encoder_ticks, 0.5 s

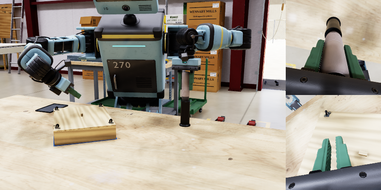R joints 119 30 -101 64 141 -101 76, 506 -165 899, -65 42 -63, 62 77 -13, 11. L joints 128 63 -92 121 95 -92 39, 439 292 930, 1 0 -100, -32 -95 -1, 34. Torso joints 365. Base. Camera 1641 281 1168, -96 -14 -22, -14 99 -1
3405,2394,897,2779,3653,900,2912,11,3509,2767,1002,3426,3132,996,2497,34,365,0,0,2048

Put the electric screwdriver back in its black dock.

3405,2394,897,2779,3653,900,2912,11,3511,2766,1004,3425,3140,991,2497,62,365,0,0,2048
